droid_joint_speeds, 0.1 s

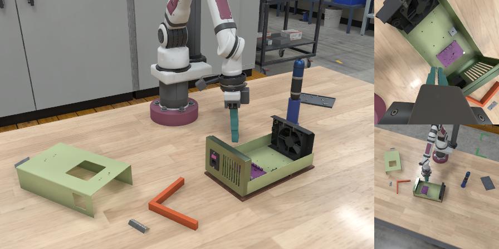R joints 4 28 115 -3 38 -71, 377 -12 94, 7 7 -100, 77 -64 1, 6. Camera 1120 -579 583, -78 44 -44, 49 87 0

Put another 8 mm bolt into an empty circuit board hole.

[0.24, 0.25, -0.13, 0.28, -0.16, -0.07, 1.00]
